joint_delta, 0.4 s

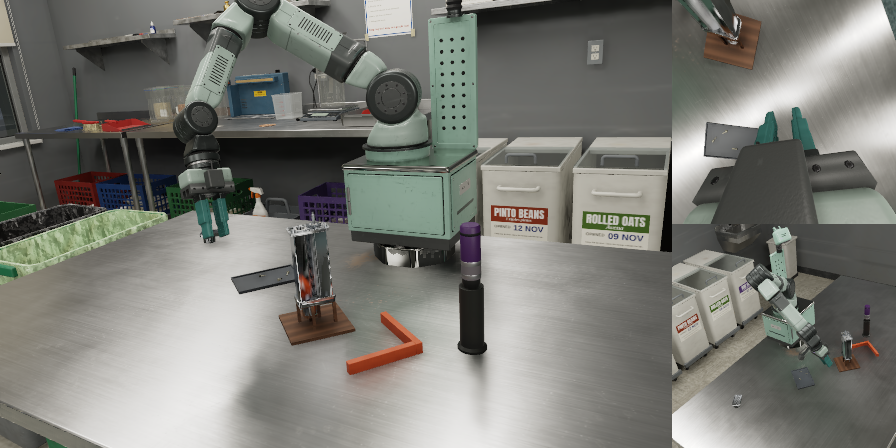R joints 73 50 47 112 -21 29 -92, 413 -241 170, 27 30 -92, 93 -33 16, 24. Camera 1164 505 480, -81 -50 -29, -50 86 -9

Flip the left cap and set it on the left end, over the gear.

R689547444537554264658500
